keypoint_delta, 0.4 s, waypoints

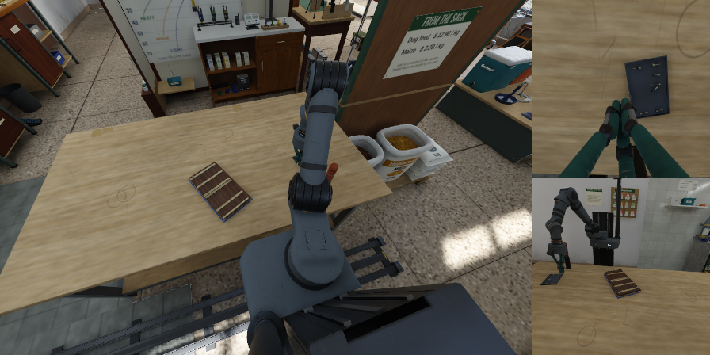R 170 722 593, 0 100 3, 46 -3 89, 4. Base. Camera 788, 0 83 56, 100 0 0

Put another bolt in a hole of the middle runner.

R446493489472496494444497490 B500501500
